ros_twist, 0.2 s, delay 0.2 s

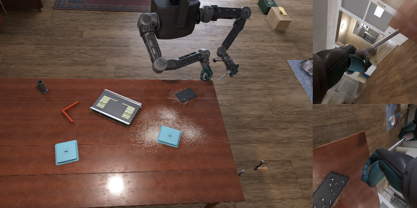R 416 127 96, 55 -47 -69, 12 86 -49, 0, tips 18 39 106, 20 51 108, 7 44 66, -10 42 59. L 445 385 119, 53 39 -75, -84 17 -51, 0, tips 36 -61 104, 19 -34 72, 6 -34 71, -9 -30 66. Base. Camera 1409 -729 1419, -54 26 -80, 33 94 8

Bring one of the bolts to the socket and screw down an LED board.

right_twist: {linear: {x: 0.034, y: 0.025, z: 0.002}, angular: {x: 0.86, y: 0.13, z: -1.29}}
right_gripper: {position: 0.000}
right_thumb: {thumb_x: 0.000, thumb_y: 0.000, thumb_z: 0.000}
right_index: {index_x: 0.000, index_y: 0.000, index_z: 0.000}
right_middle: {middle_x: 0.000, middle_y: 0.000, middle_z: 0.000}
right_ring: {ring_x: 0.000, ring_y: 0.000, ring_z: 0.000}
left_twist: {linear: {x: 0.000, y: 0.000, z: 0.000}, angular: {x: 0.00, y: 0.00, z: 0.00}}
left_gripper: {position: 0.000}
left_thumb: {thumb_x: 0.000, thumb_y: 0.000, thumb_z: 0.000}
left_index: {index_x: 0.000, index_y: 0.000, index_z: 0.000}
left_middle: {middle_x: 0.000, middle_y: 0.000, middle_z: 0.000}
left_ring: {ring_x: 0.000, ring_y: 0.000, ring_z: 0.000}
cmd_vel: {linear: {x: 0.000, y: 0.000}, angular: {z: 0.00}}
